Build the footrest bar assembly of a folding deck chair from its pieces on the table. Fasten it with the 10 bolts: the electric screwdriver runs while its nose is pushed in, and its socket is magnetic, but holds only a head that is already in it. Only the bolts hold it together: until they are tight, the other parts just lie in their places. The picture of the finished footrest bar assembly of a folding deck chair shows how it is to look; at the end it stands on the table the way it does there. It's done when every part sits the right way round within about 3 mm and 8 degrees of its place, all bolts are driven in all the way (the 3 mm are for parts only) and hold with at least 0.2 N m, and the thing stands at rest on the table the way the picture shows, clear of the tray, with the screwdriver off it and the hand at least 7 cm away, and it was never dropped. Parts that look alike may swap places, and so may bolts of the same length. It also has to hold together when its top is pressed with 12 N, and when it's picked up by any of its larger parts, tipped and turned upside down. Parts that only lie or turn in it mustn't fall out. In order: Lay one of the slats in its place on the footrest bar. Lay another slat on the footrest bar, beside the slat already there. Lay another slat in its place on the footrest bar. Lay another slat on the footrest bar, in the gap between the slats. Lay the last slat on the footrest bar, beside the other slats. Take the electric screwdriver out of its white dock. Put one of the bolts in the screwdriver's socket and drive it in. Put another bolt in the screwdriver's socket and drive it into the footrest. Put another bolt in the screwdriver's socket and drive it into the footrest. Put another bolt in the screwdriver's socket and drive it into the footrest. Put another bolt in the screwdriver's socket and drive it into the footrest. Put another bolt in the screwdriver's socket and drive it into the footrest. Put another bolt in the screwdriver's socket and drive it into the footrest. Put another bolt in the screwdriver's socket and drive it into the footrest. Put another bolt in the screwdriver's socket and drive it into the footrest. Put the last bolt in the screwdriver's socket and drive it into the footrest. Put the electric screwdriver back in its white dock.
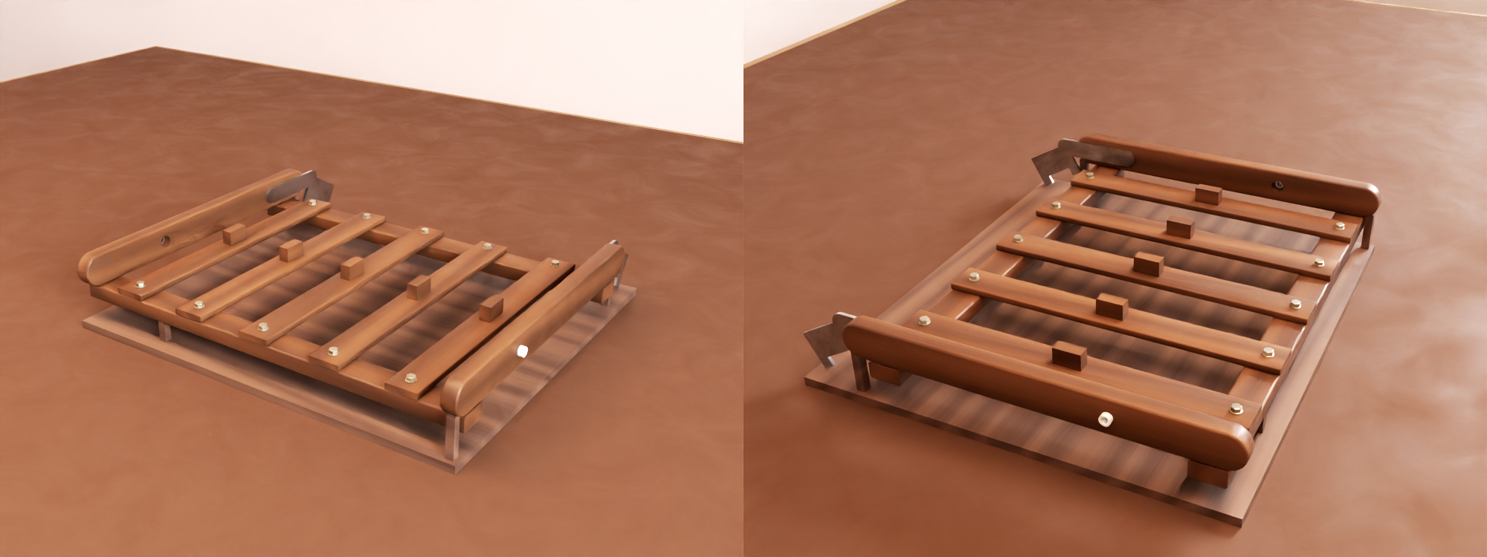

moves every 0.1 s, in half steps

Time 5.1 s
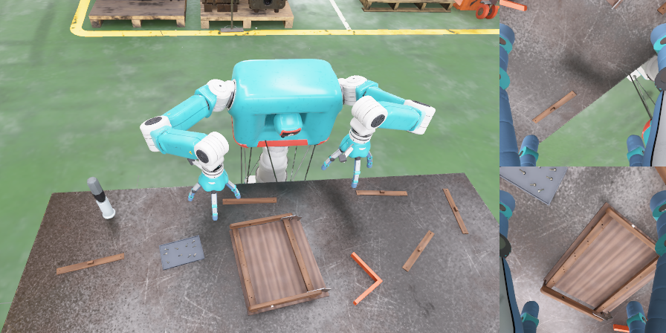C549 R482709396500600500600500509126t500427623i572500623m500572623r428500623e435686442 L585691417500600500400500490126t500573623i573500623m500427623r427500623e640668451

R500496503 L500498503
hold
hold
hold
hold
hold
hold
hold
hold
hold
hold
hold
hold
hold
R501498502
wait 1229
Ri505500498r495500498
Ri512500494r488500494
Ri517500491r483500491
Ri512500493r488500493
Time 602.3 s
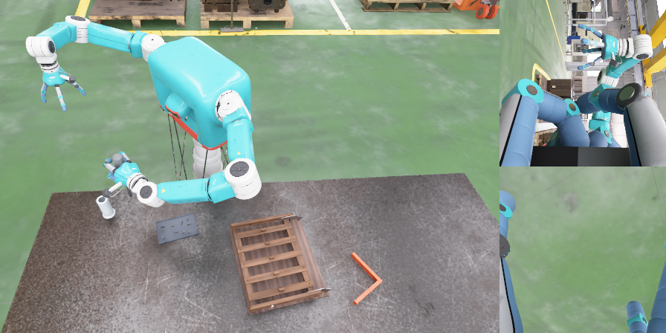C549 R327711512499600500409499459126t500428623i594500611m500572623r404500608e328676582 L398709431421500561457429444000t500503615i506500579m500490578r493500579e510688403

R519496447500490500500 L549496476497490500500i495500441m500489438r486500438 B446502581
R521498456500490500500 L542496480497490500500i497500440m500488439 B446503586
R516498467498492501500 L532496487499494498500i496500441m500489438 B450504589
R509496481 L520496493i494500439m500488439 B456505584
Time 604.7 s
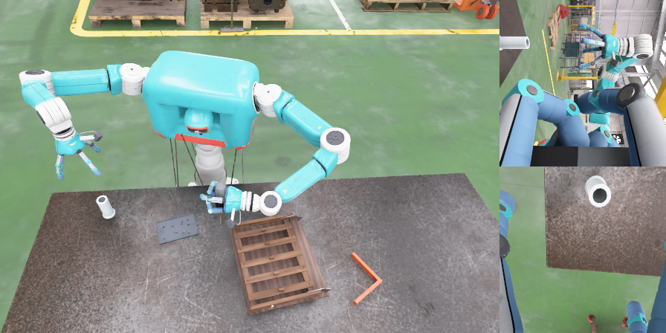C549 R369711429499600500445499417126t500428623i594500611m500572623r404500608e327676485 L472709397400500510493429430000t500503615i506500579m500490578r493500579e579689437

R503498498 L503494505499498498500i495500439m500489438
R503494498 Li494500440m500488439
R503498500500498500500 L504498502i496500439m500489438
R500498500 Li495500441m500488439
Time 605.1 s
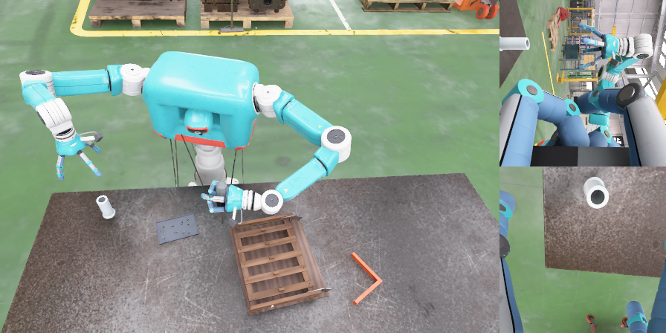C549 R369711428499600500445500416126t500428623i594500611m500572623r404500608e327675484 L473709398400500509493429430000t500503615i506500579m500490578r493500579e579688438

R500498503500502500500 L500496503i497500440m500489438 B500500500
R500496503500502500500 Li496500441m500488439
Li494500439m500489438
R503494505 L503492508i497500439m500488439
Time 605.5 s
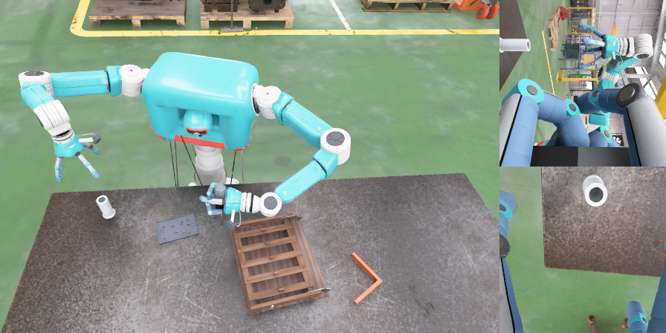C549 R368711427499600500445500417126t500428623i594500611m500572623r404500608e327675484 L472709396400500509493429430000t500503615i506500579m500490578r493500579e579689437

R505494504 L505492507i496500440m500489438
Li495500439m500488439
L502498499i494500440m500489438
Li496500439m500488439
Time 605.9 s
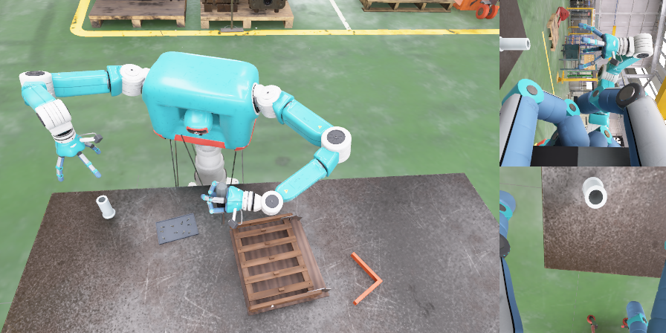C549 R369711427499600500445500416126t500428623i594500611m500572623r404500608e328675483 L473709397400500509493429430000t500503615i506500579m500490578r493500579e579688438

R500496507 L499494506i495500441m500489438
R498498504 Li497500440m500488439
R497498502 L496498501i496500441m500489438
L497496502i494500439m500488439
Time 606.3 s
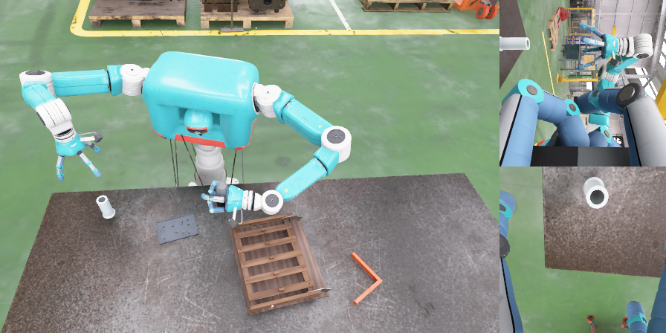C549 R369711428499600500445500416126t500428623i594500611m500572623r404500608e327675484 L473709397400500509493429430000t500503615i506500579m500490578r493500578e579689438

Li497500439m500489438
Li496500440m500488439
L501496502i495500439m500489438
Li494500440m500488439
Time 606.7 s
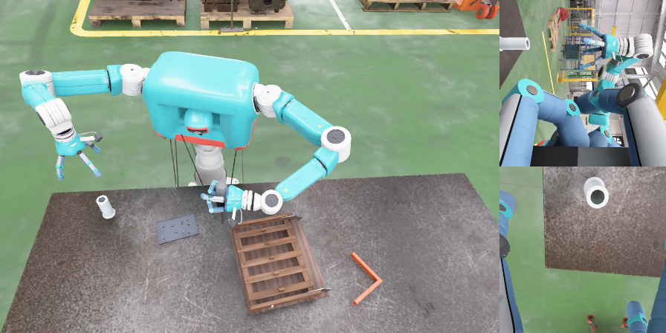C549 R369711428499600500445500416126t500428623i594500611m500572623r404500608e327675484 L473709398400500509493429430000t500503615i506500579m500490578r493500579e579689438

Li496500439m500489438
Li495500441m500488439
Li497500440m500489438
Li496500441m500488439
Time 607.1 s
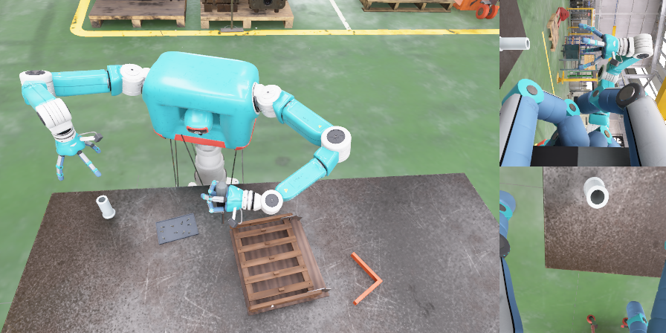C549 R369711428499600500445500416126t500428623i594500611m500572623r404500608e327675484 L473709398400500509493429430000t500503615i506500579m500490578r493500579e579689438

Li494500439m500489438
Li497500439m500488439
Li496500440m500489438
Li495500439m500488439
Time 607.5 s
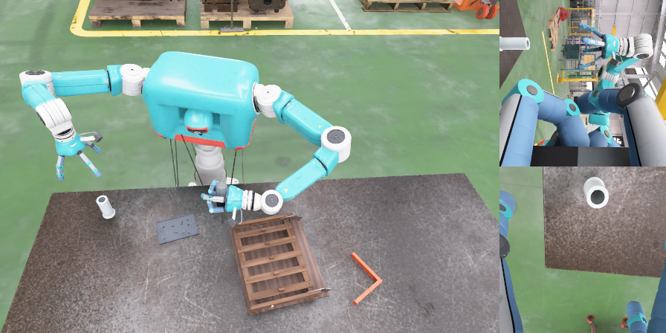C549 R369711428499600500445500416126t500428623i594500611m500572623r404500608e327675484 L473709398400500509493429430000t500503615i506500579m500490578r493500579e579689438

Li494500440m500489438
Li496500439m500488439
Li495500441m500489438
Li497500440m500488439
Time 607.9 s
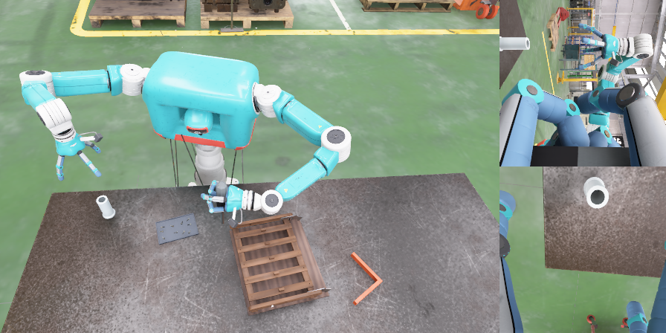C549 R369711428499600500445500416126t500428623i594500611m500572623r404500608e327675484 L473709398400500509493429430000t500503615i506500579m500489578r493500579e579689438

Li496500441m500489438
Li494500439m500488439
Li497500439m500489438
Li496500440m500488439
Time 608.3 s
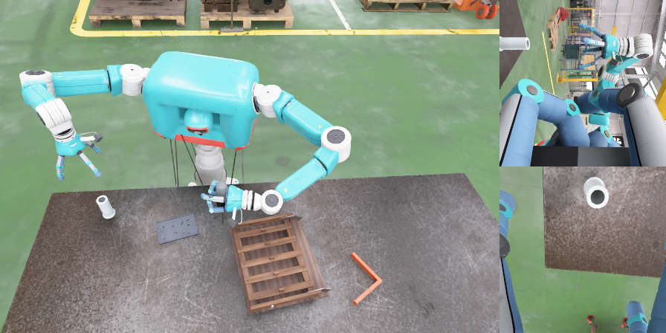C549 R369711428499600500445500416126t500428623i594500611m500572623r404500608e327675484 L473709398400500509493429430000t500503615i506500579m500489578r493500579e579689438

Li495500439m500489438
Li494500440m500488439
Li496500439m500489438
Li495500441m500488439
Li497500440m500489438
Li496500441m500488439
Li494500439m500489438
Li497500439m500488439
Li496500440m500489438
Li495500439m500488439
Li494500440m500489438
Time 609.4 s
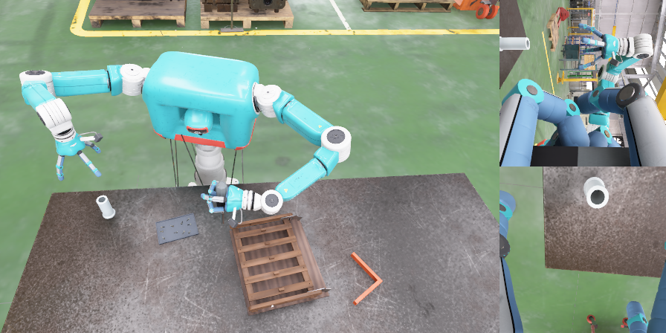C549 R369711428499600500445500416126t500428623i594500611m500572623r404500608e327675484 L473709398400500509493429430000t500503615i506500579m500489578r493500579e579689438

Li496500439m500488439
Li495500441m500489438
Li497500440m500488439
Li496500441m500489438
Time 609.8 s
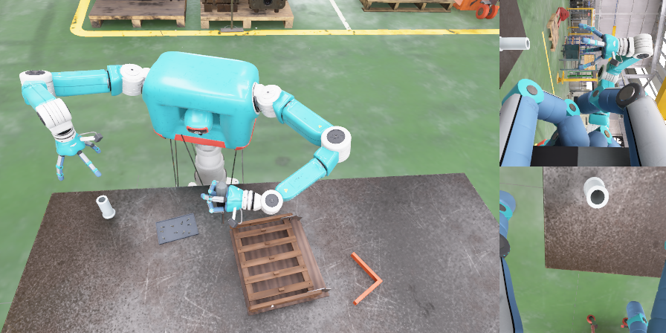C549 R369711428499600500445500416126t500428623i594500611m500572623r404500608e327675484 L473709398400500509493429430000t500503615i506500579m500489578r493500578e579689438

Li494500439m500488439
Li497500439m500489438
Li496500440m500488439
Li495500439m500489438
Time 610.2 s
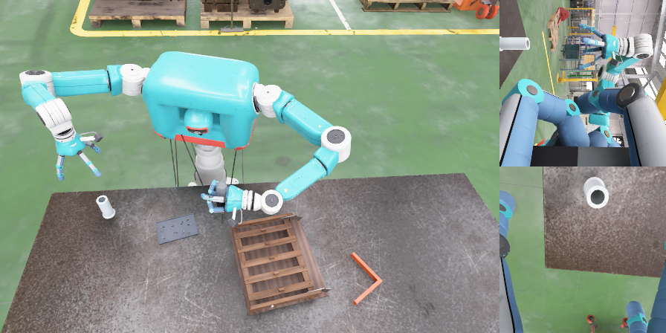C549 R369711428499600500445500416126t500428623i594500611m500572623r404500608e327675484 L473709398400500509493429430000t500503615i506500579m500489578r493500578e579689438

Li494500440m500488439
Li496500439m500489438
Li495500441m500488439
Li497500440m500489438
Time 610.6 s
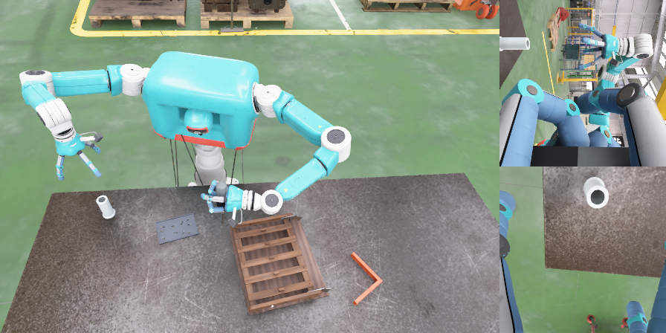C549 R369711428499600500445500416126t500428623i594500611m500572623r404500608e327675484 L473709398400500509493429430000t500503615i506500579m500489578r493500578e579689438

Li496500441m500488439
Li494500439m500489438
Li497500439m500488439
Li496500440m500489438
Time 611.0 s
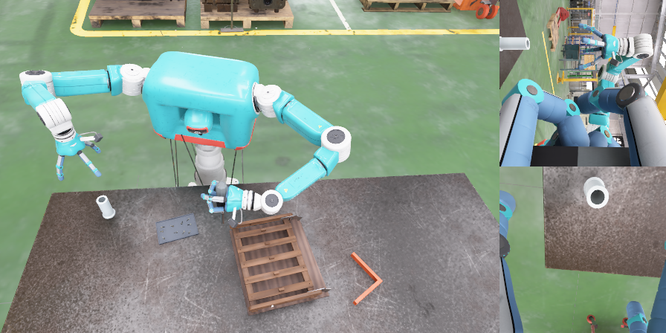C549 R369711428499600500445500416126t500428623i594500611m500572623r404500608e327675484 L473709398400500509493429430000t500503615i506500579m500489578r493500578e579689438

Li495500439m500488439
Li494500440m500489438
Li496500439m500488439
Li495500441m500489438
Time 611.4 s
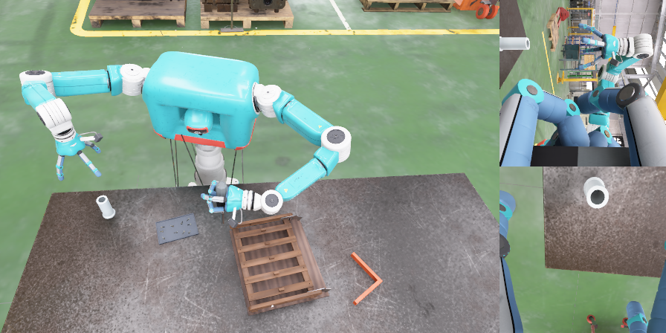C549 R369711428499600500445500416126t500428623i594500611m500572623r404500608e327675484 L473709398400500509493429430000t500503615i506500579m500489578r493500578e579689438

Li497500440m500488439
Li496500441m500489438
Li494500439m500488439
Li497500439m500489438
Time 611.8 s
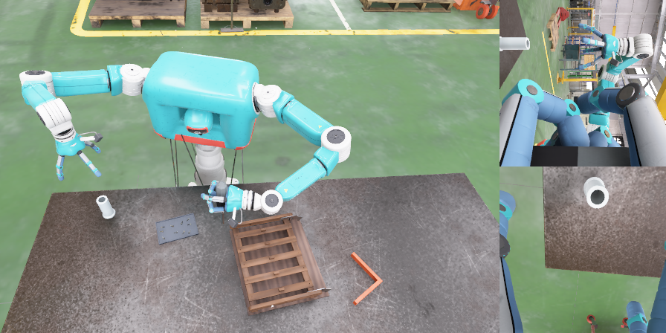C549 R369711428499600500445500416126t500428623i594500611m500572623r404500608e327675484 L473709398400500509493429430000t500503615i506500579m500489578r493500578e579689438

L501494502i496500440m500488439
R501492502 L505496497499498498500i495500439m500489438
R507490500t500504500i502500498m500495500 L512498489500494497500i494500440m500488439
R521492495500498500500t500512500m500488500 L522498480502488496500i496500439m500489438
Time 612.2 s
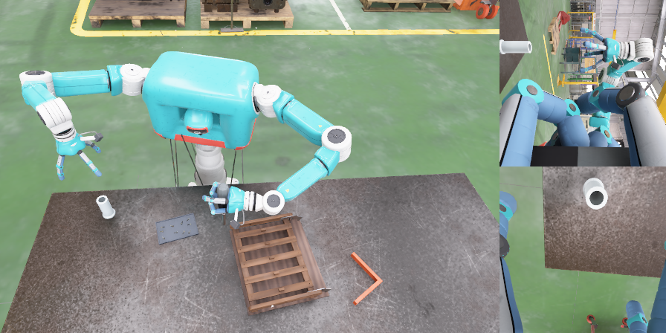C549 R370710427499600500445500416126t500430623i594500611m500569623r404500608e328675483 L475709395400501506495430429000t500503615i506500579m500489578r493500578e580689438

R536498489500496500500t500512500m500488500 L531500468500484497500i495500441m500488439
R557510480500494500500t500510500m500489500 L541502457502480499500i497500440m500489438
R572522474500492500500t500507500m500489500 L546502451503476498500i496500441m500488439
R581534473500490500500t500505500m500488500 L543504453502478499500i494500439m500489438
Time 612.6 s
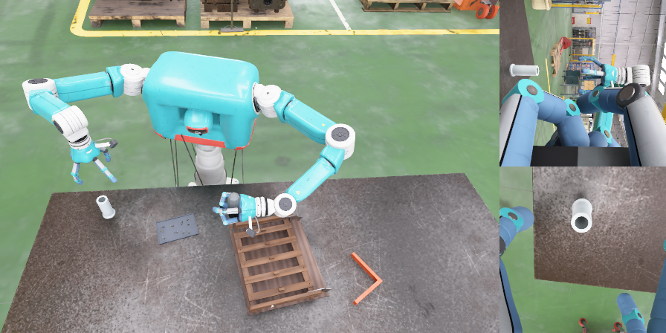C549 R384714423499600501450500414098t500443624i593500611m500555623r404500608e334677474 L484711385401502490506431428000t500503615i506500579m500489578r493500578e583689442

R585544475499490498500t500505500m500489500 L535504463503482500500i497500439m500488439
R580550475499492498500t500506499m500488498 L525502473503486500500i496500440m500489438
R576552476498492501500t500507500m500488495 L516498484500492500500i495500439m500488439
R574552477498490501500t500508500m500488492 Li494500440m500489438
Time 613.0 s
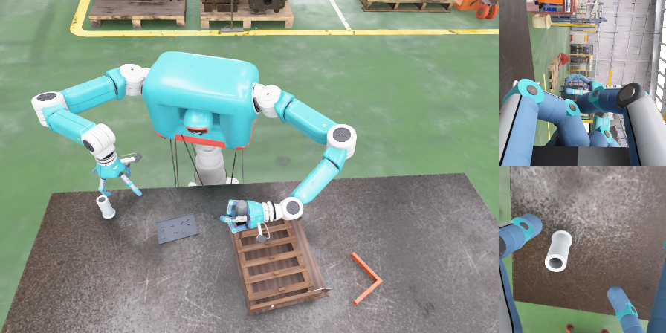C549 R401725417499600500456500410076t500451623i593500611m500540620r404500608e344682463 L489712379402501482513432428000t500503615i506500579m500489578r493500578e585691443

R570556478499490498500t500508500m500487490e549524458 L503496500i496500439m500488439
R567562480499492498500t500508497m500489492 Li495500441m500489438e499494498
R565566481500492500500t500508494m500489495 Li497500440m500488439
R569570481500492500500t500510491m500490498 Li496500441m500489438
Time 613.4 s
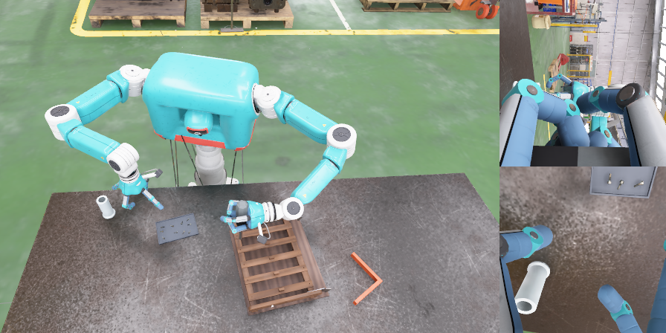C549 R416740412499600501462500408052t500461619i593500611m500526611r404500608e356689454 L489712379402500482513431428000t500503615i506500579m500489578r493500578e585690443

R572576477499492498500t500512491m500487500 Li494500439m500488439
R570576475499492498500t500511493m500488500 Li497500439m500489438
R564576477497492500500t500508497m500488500 Li496500440m500488439
R563576478497492500500t500506499m500494500 Li495500439m500489438
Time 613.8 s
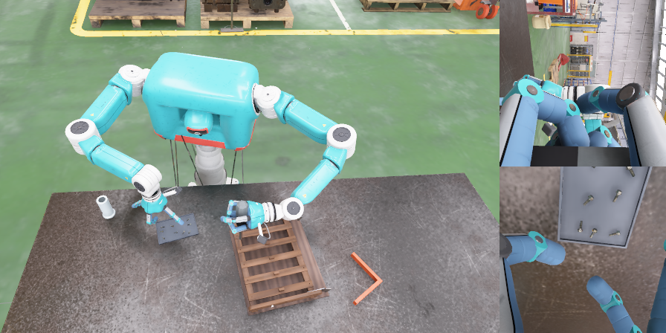C549 R431758406500600500467500405026t500474612i593500611m500513612r404500608e370699448 L489712379402501482513432428000t500503615i506500579m500489578r493500578e585690443

R558576479500492500500t500505500m500495500 Li494500440m500488439
R547566484500494500500t500505500 Li496500439m500489438
R535550488497496500500t500511500 Li495500441m500488439
R520532493497498500500t500507500m500498499 Li497500440m500489438
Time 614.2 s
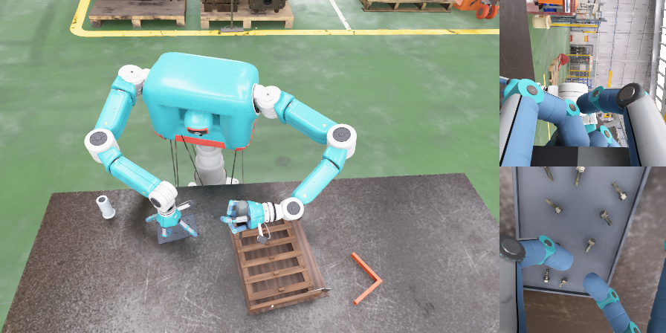C549 R441772403500600500471500404014t500483612i593500611m500510612r404500608e383707446 L489712379402501482513432428000t500503615i506500579m500489578r493500578e585690443

R509514499t500503498i502500498m500495497r502500501 Li496500441m500488439
R503504500t500504496i499500500m500491493r505500504 Li494500439m500489438
Rt500506495i497500503m500488491r505500504 Li497500439m500488439
Ri496500503m500491493r505500504 Li496500440m500489438
